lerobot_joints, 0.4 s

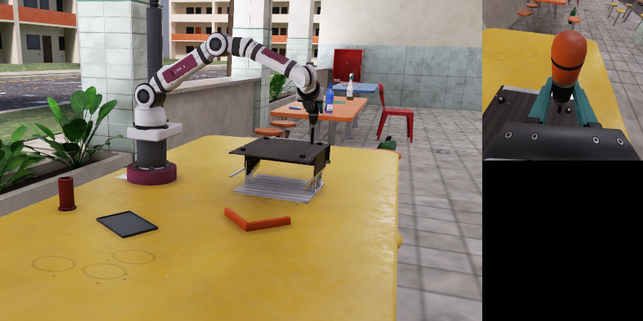R joints 2 50 63 32 97 38, 516 194 1016, -1 87 -49, 100 1 1, 34. Camera 773 -1317 1193, -31 92 -23, 94 33 3
{"j1.pos": 2.0, "j2.pos": 50.4, "j3.pos": 63.0, "j4.pos": 32.3, "j5.pos": 97.3, "j6.pos": 38.2, "grip.pos": 42}

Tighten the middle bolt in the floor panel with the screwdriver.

{"j1.pos": 2.0, "j2.pos": 50.5, "j3.pos": 63.2, "j4.pos": 32.3, "j5.pos": 97.0, "j6.pos": 38.1, "grip.pos": 2}
